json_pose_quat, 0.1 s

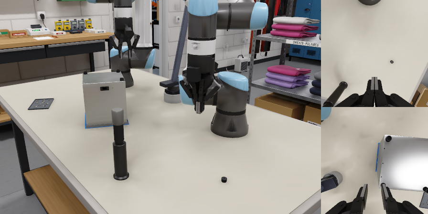R 280 0 1040, 1 1 -100, 94 -34 0, 29. L 372 550 976, 0 1 -100, -33 95 1, 0. Camera 964 1124 1275, -58 -74 -35, -79 62 0
{"right": {"position": [0.280, 0.000, 1.040], "rotation": [0.002, -0.818, -0.575, -0.005], "gripper": 0.029}, "left": {"position": [0.372, 0.550, 0.976], "rotation": [0.000, 0.165, -0.986, -0.006], "gripper": 0.000}}

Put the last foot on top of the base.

{"right": {"position": [0.282, 0.003, 1.042], "rotation": [0.011, -0.817, -0.576, -0.011], "gripper": 0.032}, "left": {"position": [0.372, 0.553, 0.971], "rotation": [0.000, 0.167, -0.986, -0.006], "gripper": 0.030}}
